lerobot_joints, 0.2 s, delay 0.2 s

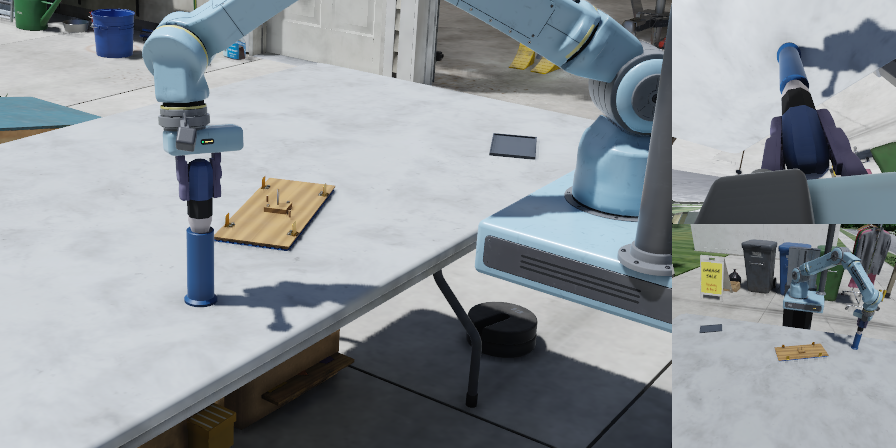R joints -44 56 -4 70 -4 68 46, 510 446 171, -15 9 -99, -52 -85 0, 33. Torso joints 569. Base. Camera -469 1439 680, 55 -75 -37, -80 -60 4
{"j1.pos": -43.9, "j2.pos": 55.7, "j3.pos": -3.9, "j4.pos": 70.1, "j5.pos": -3.6, "j6.pos": 68.3, "j7.pos": 46.0, "grip.pos": 46, "t1.pos": 568.7, "forward.pos": 0.0, "left.pos": 0.0, "turn_left.pos": 0.0}

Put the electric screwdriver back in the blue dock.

{"j1.pos": -43.9, "j2.pos": 55.6, "j3.pos": -3.9, "j4.pos": 70.2, "j5.pos": -3.5, "j6.pos": 68.2, "j7.pos": 46.0, "grip.pos": 70, "t1.pos": 568.6, "forward.pos": 0.0, "left.pos": 0.0, "turn_left.pos": 0.0}
